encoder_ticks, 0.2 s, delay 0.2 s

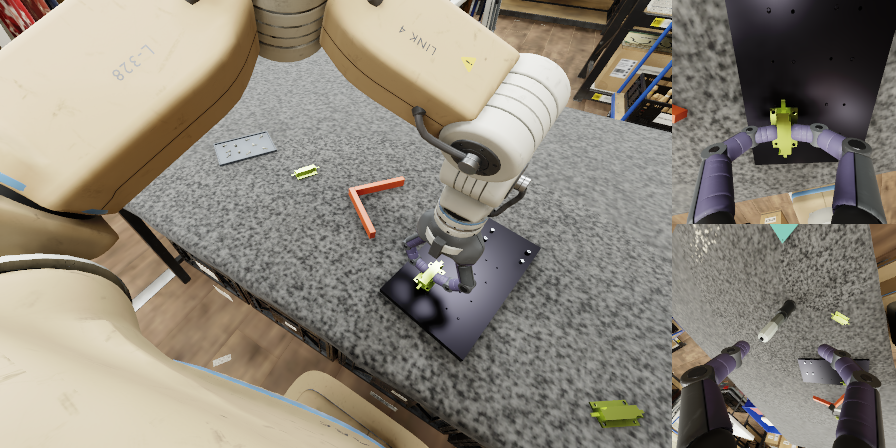R joints 169 44 -130 103 -85 36 -12, 393 -371 311, 34 1 -94, -82 50 -29, 80, tips 0 -49 146, 0 48 146. L joints 120 -7 -119 90 -57 24 -95, 380 31 33, 1 -1 -100, -23 -97 1, 9, tips 0 14 130, 0 -12 131. Torso joints 357. Base. Head 33 51. Camera 102 39 459, 53 34 -78, 54 -84 0
3972,2548,575,3224,1083,2459,1908,80,0,-49,146,0,48,146,3410,1963,695,3076,1400,2322,973,9,0,14,130,0,-12,131,357,0,0,2048,2419,2629

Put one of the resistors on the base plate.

3972,2548,575,3224,1083,2459,1908,80,0,-49,146,0,49,146,3400,1950,687,3055,1399,2331,969,0,0,10,128,0,-6,128,357,0,0,2048,2418,2629
